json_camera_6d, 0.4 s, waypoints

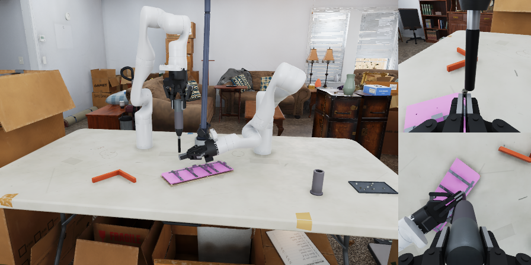R -86 -120 1210, 0 96 29, -90 -13 41, 37. L -64 103 1273, -96 28 -4, -13 -29 95, 2. Camera 542, 0 -96 -28
{"right": {"position": [-0.086, -0.120, 1.210], "rotation": [-0.433, 0.256, -0.864, -0.901, -0.128, 0.414], "gripper": 0.037}, "left": {"position": [-0.064, 0.103, 1.273], "rotation": [-0.255, -0.913, -0.318, -0.128, -0.294, 0.947], "gripper": 0.002}}

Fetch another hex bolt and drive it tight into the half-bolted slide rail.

{"right": {"position": [-0.088, -0.113, 1.206], "rotation": [-0.618, 0.225, -0.753, -0.786, -0.179, 0.592], "gripper": 0.000}, "left": {"position": [-0.064, 0.102, 1.272], "rotation": [-0.255, -0.913, -0.318, -0.128, -0.294, 0.947], "gripper": 0.000}}
